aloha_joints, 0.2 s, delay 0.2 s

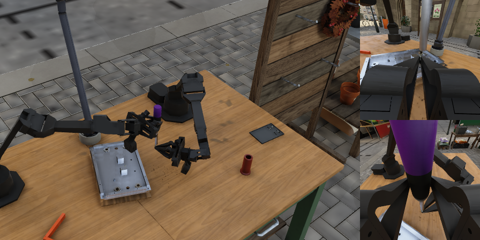R joints 51 32 56 60 50 111, 355 116 1045, -11 92 -37, 99 13 1, 31. L joints 26 43 74 72 109 58, 363 116 907, -78 -62 -10, -62 78 0, 2. Camera 1455 -764 2194, -58 52 -63, 63 77 7
[0.458, 0.753, 1.300, 1.265, 1.907, 1.011, 0.03, 0.896, 0.557, 0.985, 1.047, 0.878, 1.938, 0.47]

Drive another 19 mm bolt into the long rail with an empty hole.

[0.456, 0.742, 1.306, 1.266, 1.911, 1.022, 0.00, 0.896, 0.557, 0.985, 1.047, 0.878, 1.938, 0.32]
